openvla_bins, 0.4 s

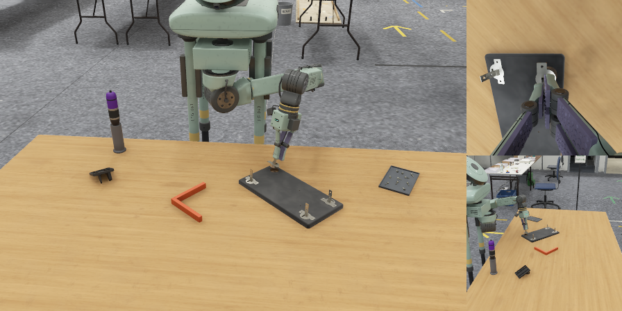R 149 -5 1440, -18 92 35, 77 -9 63, 0. Base. Camera 788, -1 -87 -50

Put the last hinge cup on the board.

128 135 131 128 128 128 0 128 128 128
